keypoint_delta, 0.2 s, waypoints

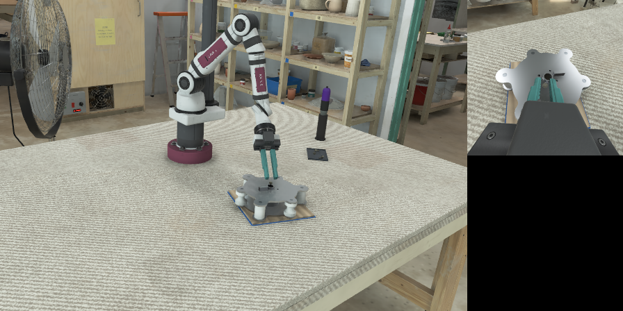R 148 571 1274, 12 62 -78, -99 0 -15, 16. Camera 1419, 2 37 93, 100 -6 0

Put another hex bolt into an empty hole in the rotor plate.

R511481504490502496479500500
